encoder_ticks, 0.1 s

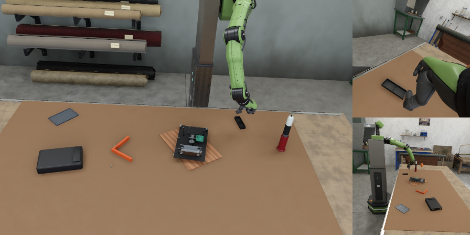R joints -66 65 62 51 60, 69 -533 878, -8 25 -97, 96 26 -1, 30, tips 16 16 107, 16 78 107, 6 44 74, -10 40 66. Torso joints 848. Base. Camera -452 -2002 1953, 7 80 -60, 100 -6 4
1294,2792,2756,2630,2728,30,16,16,107,16,78,107,6,44,74,-10,40,66,848,0,0,2048

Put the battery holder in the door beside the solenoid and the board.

1295,2775,2737,2643,2724,30,16,16,107,16,78,107,6,44,74,-10,40,66,848,0,0,2103
